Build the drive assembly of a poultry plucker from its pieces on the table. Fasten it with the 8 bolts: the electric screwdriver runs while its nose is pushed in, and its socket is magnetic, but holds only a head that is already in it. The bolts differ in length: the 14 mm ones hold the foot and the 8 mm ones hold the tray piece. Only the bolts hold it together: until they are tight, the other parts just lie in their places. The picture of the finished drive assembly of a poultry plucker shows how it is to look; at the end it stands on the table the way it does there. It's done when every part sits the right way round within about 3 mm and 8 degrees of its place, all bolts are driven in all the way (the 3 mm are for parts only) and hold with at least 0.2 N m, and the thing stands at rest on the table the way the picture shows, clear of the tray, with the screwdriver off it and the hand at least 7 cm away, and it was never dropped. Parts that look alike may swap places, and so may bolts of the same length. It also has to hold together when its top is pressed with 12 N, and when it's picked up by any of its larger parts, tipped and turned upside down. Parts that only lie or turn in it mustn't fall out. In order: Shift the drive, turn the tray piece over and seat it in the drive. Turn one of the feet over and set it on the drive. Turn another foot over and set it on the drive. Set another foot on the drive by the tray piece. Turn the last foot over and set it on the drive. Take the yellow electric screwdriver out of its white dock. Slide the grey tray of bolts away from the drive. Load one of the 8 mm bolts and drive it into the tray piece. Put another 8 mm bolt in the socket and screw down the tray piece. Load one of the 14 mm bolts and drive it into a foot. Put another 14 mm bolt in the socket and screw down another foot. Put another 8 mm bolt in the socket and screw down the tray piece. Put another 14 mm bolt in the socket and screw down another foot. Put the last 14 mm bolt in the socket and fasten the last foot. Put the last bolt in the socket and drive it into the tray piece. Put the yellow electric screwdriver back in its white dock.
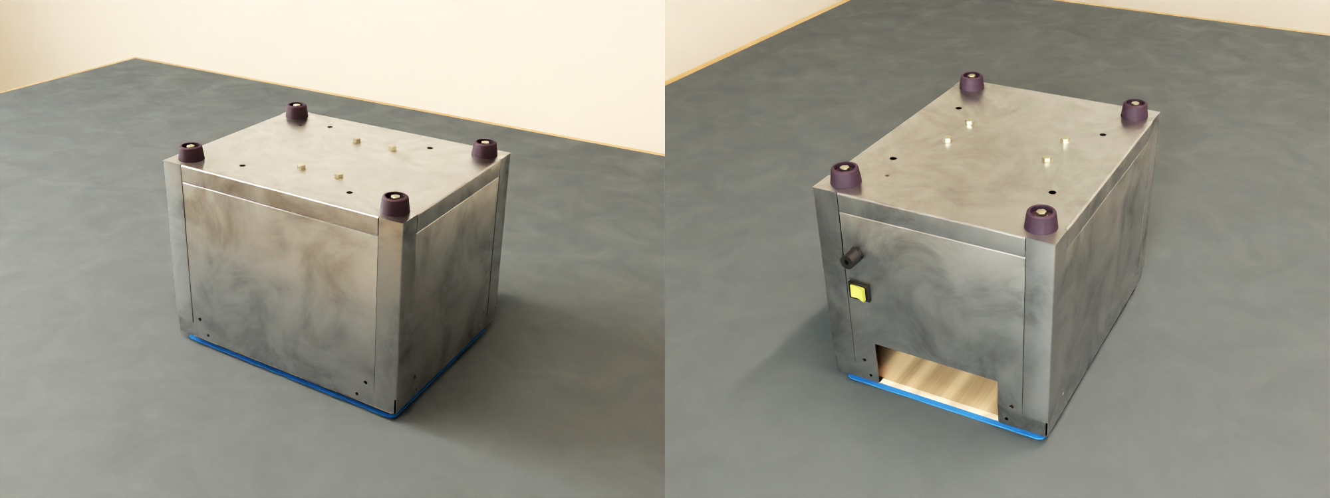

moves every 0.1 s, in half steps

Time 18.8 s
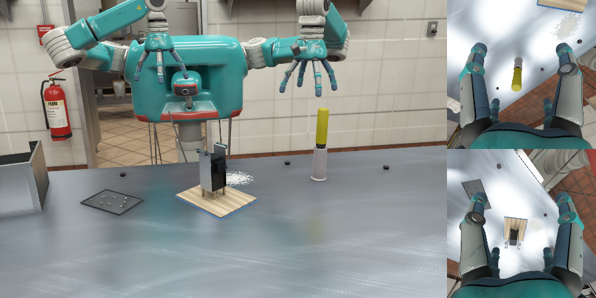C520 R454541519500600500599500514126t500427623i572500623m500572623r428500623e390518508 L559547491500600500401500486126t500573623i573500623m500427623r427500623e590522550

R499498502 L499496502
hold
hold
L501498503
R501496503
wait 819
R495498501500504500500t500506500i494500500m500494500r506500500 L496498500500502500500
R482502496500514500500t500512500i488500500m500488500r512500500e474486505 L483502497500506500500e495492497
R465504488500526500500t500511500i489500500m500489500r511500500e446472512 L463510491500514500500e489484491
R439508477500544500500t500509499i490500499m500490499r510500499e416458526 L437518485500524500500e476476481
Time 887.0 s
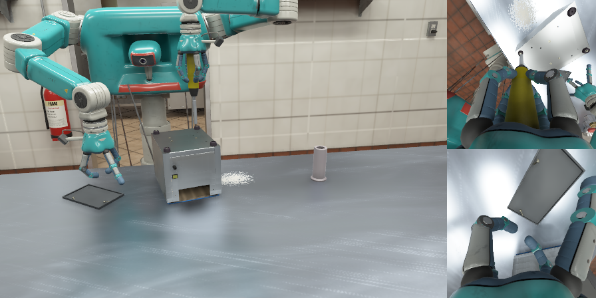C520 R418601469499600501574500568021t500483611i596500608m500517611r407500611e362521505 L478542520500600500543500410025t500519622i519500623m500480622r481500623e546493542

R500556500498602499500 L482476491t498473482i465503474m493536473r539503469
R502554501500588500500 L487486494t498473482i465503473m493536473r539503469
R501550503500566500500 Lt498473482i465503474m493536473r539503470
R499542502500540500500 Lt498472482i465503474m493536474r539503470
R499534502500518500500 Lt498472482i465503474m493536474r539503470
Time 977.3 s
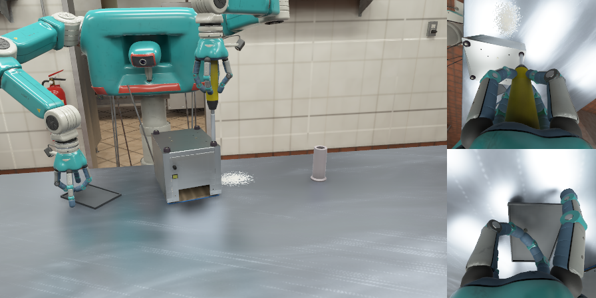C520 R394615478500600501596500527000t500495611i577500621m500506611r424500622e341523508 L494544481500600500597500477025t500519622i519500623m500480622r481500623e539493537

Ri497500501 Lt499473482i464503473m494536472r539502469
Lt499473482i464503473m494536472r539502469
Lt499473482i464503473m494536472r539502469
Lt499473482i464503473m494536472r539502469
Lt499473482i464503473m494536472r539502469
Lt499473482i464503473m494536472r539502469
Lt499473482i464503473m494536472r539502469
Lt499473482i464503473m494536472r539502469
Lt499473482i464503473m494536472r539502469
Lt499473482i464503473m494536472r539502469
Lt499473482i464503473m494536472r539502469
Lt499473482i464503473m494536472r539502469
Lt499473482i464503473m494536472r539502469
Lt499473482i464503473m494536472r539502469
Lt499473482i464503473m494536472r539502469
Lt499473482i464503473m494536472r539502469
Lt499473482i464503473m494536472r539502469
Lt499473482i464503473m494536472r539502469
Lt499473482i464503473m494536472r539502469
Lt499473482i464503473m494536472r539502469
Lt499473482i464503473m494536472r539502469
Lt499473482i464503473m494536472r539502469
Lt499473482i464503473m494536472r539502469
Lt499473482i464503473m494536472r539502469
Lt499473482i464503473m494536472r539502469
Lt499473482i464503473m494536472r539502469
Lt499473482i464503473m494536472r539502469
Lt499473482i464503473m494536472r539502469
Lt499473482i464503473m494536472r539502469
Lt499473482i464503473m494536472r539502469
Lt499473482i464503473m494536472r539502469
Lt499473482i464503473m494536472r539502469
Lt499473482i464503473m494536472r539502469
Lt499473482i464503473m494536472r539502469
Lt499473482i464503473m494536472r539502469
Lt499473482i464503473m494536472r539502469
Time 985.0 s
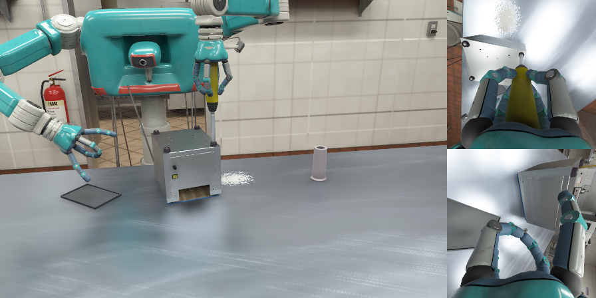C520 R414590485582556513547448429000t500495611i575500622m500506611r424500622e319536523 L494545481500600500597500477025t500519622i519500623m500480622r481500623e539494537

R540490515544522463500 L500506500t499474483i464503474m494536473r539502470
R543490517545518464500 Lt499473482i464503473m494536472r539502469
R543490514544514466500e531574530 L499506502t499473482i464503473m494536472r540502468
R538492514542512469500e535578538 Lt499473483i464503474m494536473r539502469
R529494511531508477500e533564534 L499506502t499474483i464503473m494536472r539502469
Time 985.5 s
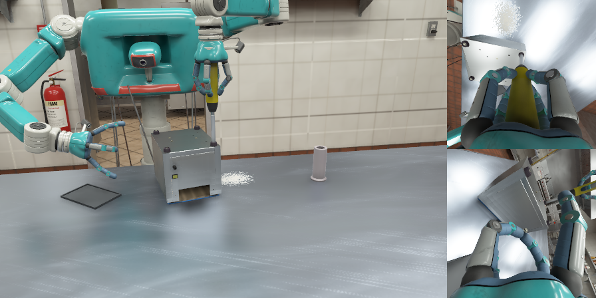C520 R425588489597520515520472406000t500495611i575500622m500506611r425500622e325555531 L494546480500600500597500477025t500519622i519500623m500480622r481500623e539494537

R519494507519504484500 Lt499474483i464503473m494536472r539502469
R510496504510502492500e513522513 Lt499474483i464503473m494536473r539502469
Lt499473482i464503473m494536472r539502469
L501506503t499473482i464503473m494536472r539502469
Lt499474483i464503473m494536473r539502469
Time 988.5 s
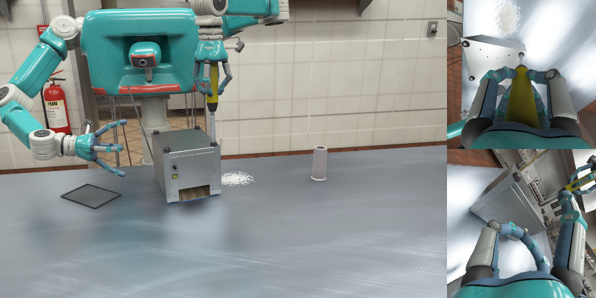C520 R428587489598512514516479404000t500495611i575500622m500506611r425500622e329561534 L494545481500600500597500477025t500519622i519500623m500480622r481500623e539494537

L485466502t499472481i464503473m494536472r539502469
L478462505t499472482i464503473m494536473r539502469
L478472505t499473482i464503473m494536473r539502469
L484484504t499473482i464503473m494536472r539502469
L491490504t499473482i464503473m494536473r539502469
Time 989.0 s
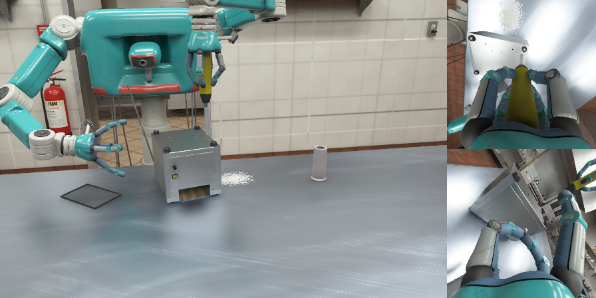C520 R428587489598512514516479404000t500495611i575500622m500506611r425500622e329561534 L489539481500600500597500477025t500519622i519500623m500480622r481500623e536491536

Lt499472482i464503473m494536473r539502469
Lt499472482i464503473m494536473r539502469
Lt499473482i464503473m494536473r539502469
Lt499473482i464503473m494536472r539502469
Lt499473482i464503473m494536473r539502469
Lt499472482i464503473m494536473r539502469
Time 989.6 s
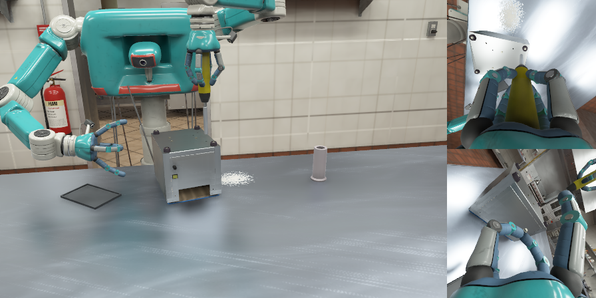C520 R428587489598512514516479404000t500495611i575500622m500506611r425500622e329561534 L489539481500600500597500477025t500519622i519500623m500480622r481500623e536491536

Lt499472482i464503473m494536473r539502469
Lt499473482i464503473m494536473r539502469
Lt499473482i464503473m494536473r539502469
Lt499473482i464503473m494536473r539502469
Lt499472482i464503473m494536473r539502469
Lt499472482i464503473m494536473r539502469
Lt499473482i464503473m494536473r539502469
Lt499473482i464503473m494536473r539502469
Lt499473482i464503473m494536473r539502469
Lt499472482i464503473m494536473r539502469
Lt499472482i464503473m494536473r539502469
Lt499473482i464503473m494536473r539502469
Lt499473482i464503473m494536473r539502469
Lt499473482i464503473m494536473r539502469
Lt499472482i464503473m494536473r539502469
Lt499472482i464503473m494536473r539502469
Lt499473482i464503473m494536473r539502469
Lt499473482i464503473m494536473r539502469
Lt499473482i464503473m494536473r539502469
Lt499472482i464503473m494536473r539502469
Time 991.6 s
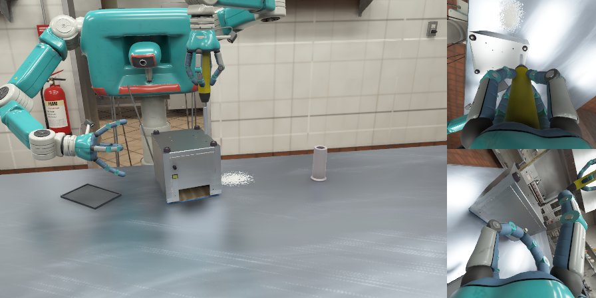C520 R428587489598512514516479404000t500495611i575500622m500506611r425500622e329561534 L489539481500600500597500477025t500519622i519500623m500480622r481500623e536491536

Lt499472482i464503473m494536473r539502469
Lt499473482i464503473m494536473r539502469
Lt499473482i464503473m494536473r539502469
Lt499473482i464503473m494536473r539502469
Lt499472482i464503473m494536473r539502469
Lt499472482i464503473m494536473r539502469
Lt499473482i464503473m494536473r539502469
Lt499473482i464503473m494536473r539502469
Lt499473482i464503473m494536473r539502469
Lt499472482i464503473m494536473r539502469
Lt499472482i464503473m494536473r539502469
Lt499473482i464503473m494536473r539502469
Lt499473482i464503473m494536473r539502469
Lt499473482i464503473m494536473r539502469
Lt499472481i464503473m494536473r539502469
Lt499472481i464503473m494536473r539502469
Lt499473482i464503473m494536473r539502469
Lt499473482i464503473m494536473r539502469
Lt499473482i464503473m494536473r539502469
Lt499472482i464503473m494536473r539502469
Lt499472481i464503473m494536473r539502469
Lt499473482i464503473m494536473r539502469
Lt499473482i464503473m494536473r539502469
Lt499473482i464503473m494536473r539502469
Lt499472481i464503473m494536473r539502469
Lt499472481i464503473m494536473r539502469
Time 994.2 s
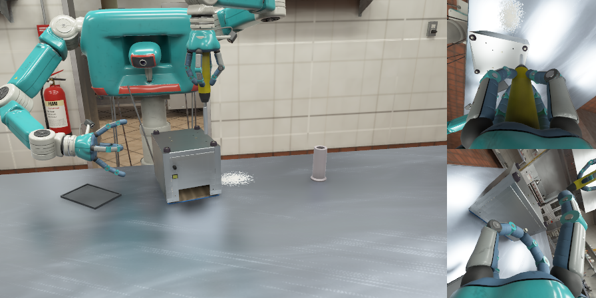C520 R428587489598512514516479404000t500495611i575500622m500506611r425500622e329561534 L489539481500600500597500477025t500519622i519500623m500480622r481500623e536491536

Lt499473482i464503473m494536473r539502469
Lt499473482i464503473m494536473r539502469
Lt499473482i464503473m494536473r539502469
Lt499472481i464503473m494536473r539502469
Lt499472481i464503473m494536473r539502469
Lt499473482i464503473m494536473r539502469
Lt499473482i464503473m494536473r539502469
Lt499473482i464503473m494536473r539502469
Lt499472481i464503473m494536473r539502469
Lt499472481i464503473m494536473r539502469
Lt499473482i464503473m494536473r539502469
L496494502t499473482i464503473m494536473r539502469
L484496504500502500500t499473482i464503473m494536473r539502469
L464496509500506500500t499472481i464503473m494536473r539502469
L441496513500510500500t499472481i464503473m494536473r539502469
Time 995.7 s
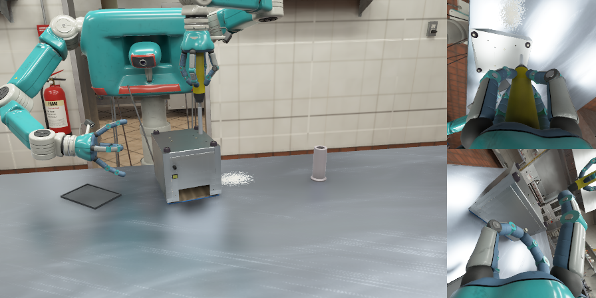C520 R428587489598512514516479404000t500495611i575500622m500506611r425500622e329561534 L485539482500600500597500475025t500519622i519500623m500480622r481500623e534491535

L422494516500510500500t499473482i464503473m494536473r539502469
L407496518500512500500t499473482i464503473m494536473r539502469
L400496518500514500500t499473482i464503473m494536473r539502469
L400496518500514500500t499472481i464503473m494536473r539502469
L403494516500514500500t499472481i464503473m494536473r539502469
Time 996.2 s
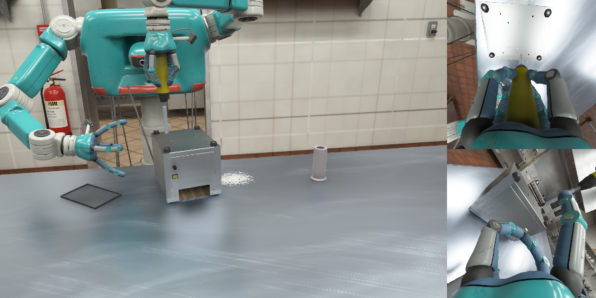C520 R428587489598512514516479404000t500495611i575500622m500506611r425500622e329561534 L459539486500600501593500462025t500519622i519500623m500480622r481500623e519490529

L407496518499512502500t499473482i464503473m494536473r539502469
L410500517499510502500t499473482i464503473m494536473r539502469
L414504511500508500500t499473482i464503473m494536473r539502469
L421510506500506500500t499472481i464503473m494536473r539502469
L434514504t499472481i464503473m494536473r539502469
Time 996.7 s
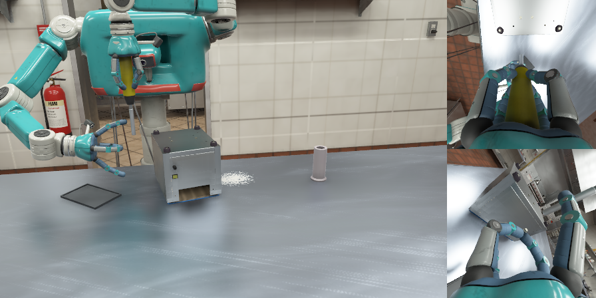C520 R428587489598512514516479404000t500495611i575500622m500506611r425500622e329561534 L437541489500600501589500455025t500519622i519500623m500480622r481500623e499491526

L449516504t499473482i464503473m494536473r539502469
L463516503t499473482i464503473m494536473r539502469
L475512503t499473482i464503473m494536473r539502469
L487508506t499472481i464503473m494536473r539502469
L495504504t499472481i464503473m494536473r539502469
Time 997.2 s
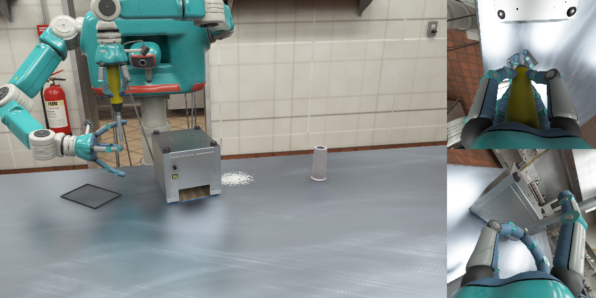C520 R428587489598512514516479404000t500495611i575500622m500506611r425500622e329561534 L428547490500600501589501455025t500519622i519500623m500480622r481500623e491494526

R501494503 L498498503t499473482i464503473m494536473r539502469
Lt499473482i464503473m494536473r539502469
R499496502 Lt499473482i464503473m494536473r539502469
L501494503t499472481i464503473m494536473r539502469
Lt499472481i464503473m494536473r539502469
Lt499473482i464503473m494536473r539502469
Lt499473482i464503473m494536473r539502469
Lt499473482i464503473m494536473r539502469
Lt499472481i464503473m494536473r539502469
Lt499472481i464503473m494536473r539502469
Lt499473482i464503474m494536473r539502469
Lt499473482i464503473m494536473r539502469
Lt499473482i464503473m494536473r539502469
Lt499472481i464503473m494536473r539502469
Lt499472481i464503473m494536473r539502469
Lt499472482i464503474m494536473r539502469
Lt499473482i464503473m494536473r539502469
Lt499473482i464503473m494536473r539502469
Lt499472481i464503473m494536473r539502468
Lt499472481i464503473m494536473r539502469
Lt499472481i464503473m494536473r539502469
Lt499473482i464503473m494536473r539502469
Lt499473482i464503473m494536473r539502469
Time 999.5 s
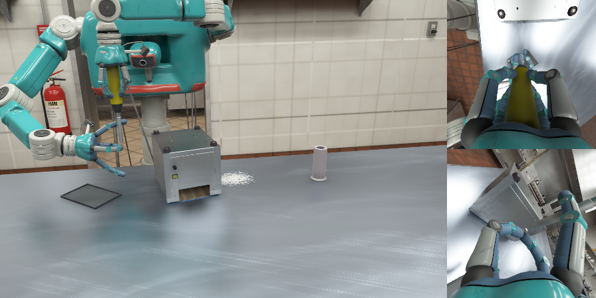C520 R428587489598512514516479404000t500495611i575500622m500506611r425500622e329561534 L428547490500600501589501455025t500519622i519500623m500480622r481500623e491494526

Lt499473482i464503474m494536473r539502469
Lt499472481i464503473m494536473r539502469
Lt499472481i464503473m494536473r539502469
Lt499472481i464503473m494536473r539502468
Lt499473482i464503473m494536473r539502469
Lt499473482i464503473m494536473r539502469
Lt499473481i464503473m494536473r539502469
Lt499472481i464503473m494536473r539502469
Lt499472481i464503473m494536473r539502469
Lt499473482i464503473m494536473r539502469
Lt499473483i464503474m494536473r539502469
Lt499473482i464503473m494536473r539502469
Lt499473482i464503473m494536473r539502469
Lt499473482i464503473m494536473r539502469
Lt499473482i464503473m494536473r539502469
Lt499473482i464503473m494536473r539502469
Lt499473482i464503473m494536473r539502469
Lt499473482i464503473m494536473r539502469
Lt499473482i464503473m494536473r539502469
Lt499473482i464503473m494536473r539502469
Lt499473482i464503473m494536473r539502469
Lt499473482i464503473m494536473r539502469
Lt499473482i464503473m494536473r539502469
Lt499473482i464503473m494536473r539502469
Lt499473482i464503473m494536473r539502469
Lt499473482i464503473m494536473r539502469
L499496502t499473482i464503473m494536473r539502469
L499504502t499473482i464503473m494536473r539502469
L501510503t499473482i464503473m494536473r539502469
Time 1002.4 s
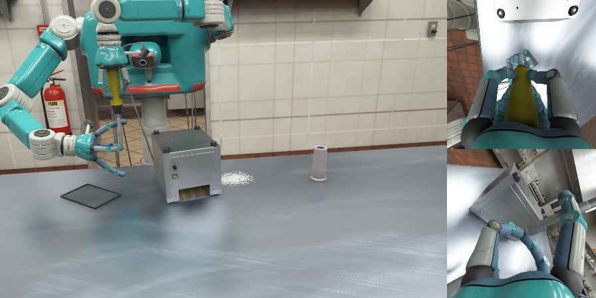C520 R428587489598512514516479404000t500495611i575500622m500506611r425500622e329561534 L428548490500600501589501455025t500519622i519500623m500480622r481500623e490495526

L501506503t499473482i464503473m494536473r539502469
L499502502t499473482i464503473m494536473r539503469
L499500502t499473482i464503473m494536473r539502469
L499502502t499473482i464503473m494536473r539503469
L499500502t499473482i464503473m494536473r539502469
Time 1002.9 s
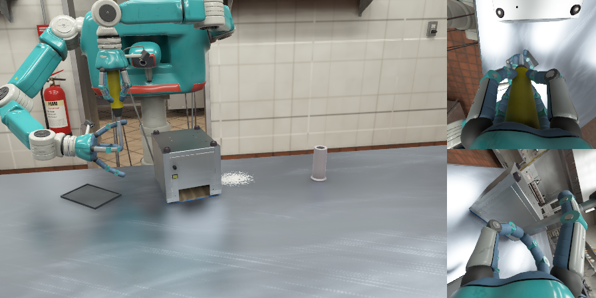C520 R428588489598512514516479403000t500495611i575500622m500506611r425500622e329561534 L428550490500600501589501455025t500519622i519500623m500480622r481500623e490496526

Lt499473482i464503473m494536473r539502468
Rt500507495m500489492 Lt499473482i464503473m494536473r540502468
Lt499473482i464503473m494536473r540502468
Lt499473482i464503473m494536473r539502468
Lt499473482i464503473m494536473r539502468
Lt499473482i464503473m494536473r539502468
Lt499473482i464503473m494536473r539502468
Lt499473482i464503473m494536473r539502468
Rt500506496i503500499m500491493r498500499 Lt499473482i464503473m494536473r539502468
Rt500501498i509500495m500497497r489500494 Lt499473482i464503473m494536473r540502468
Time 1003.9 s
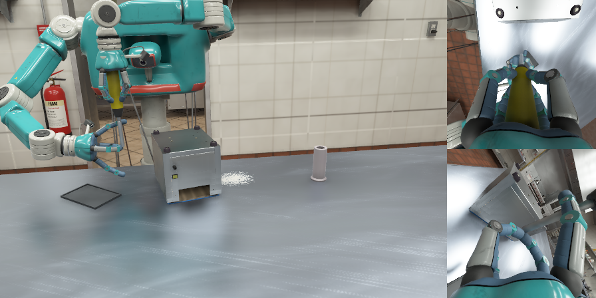C520 R428587489598512514516479404000t500496610i576500621m500504610r424500622e329561534 L428550490500600501589500455025t500519622i519500623m500480622r481500623e490496526

Rt500496500i517500490m500503500r488500493 Lt499473482i464503473m494536473r540502468
Rt500495501m500505501r482500488 Lt499473482i464503473m494536473r539503468
Rt500496501i511500493r488500491 Lt499473482i464503473m494536473r539503469
Ri507500494m500505502r491500493 Lt499473482i464503473m494536473r539503469
R496496502 L501494503t499473482i464503473m494536473r539503468
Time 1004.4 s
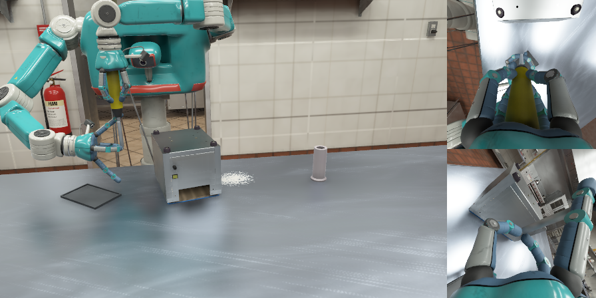C520 R428587489598512514516479404004t500491611i594500611m500508611r406500610e329561534 L428550490500600501589500455025t500519622i519500623m500480622r481500623e490496526

R492494502i502500498 L503492502t499473482i464503473m494536473r539503469
R477494500m500500501 L510486504t499473482i464503473m494536473r539503469
R460492497i502500498m500499500 L520476505t499473482i464503473m494536473r539503469
R442488495 L534464509t499473482i464503473m494536473r539503469
R425482496e459494524 L549452516t499473482i464503473m494536473r539503469
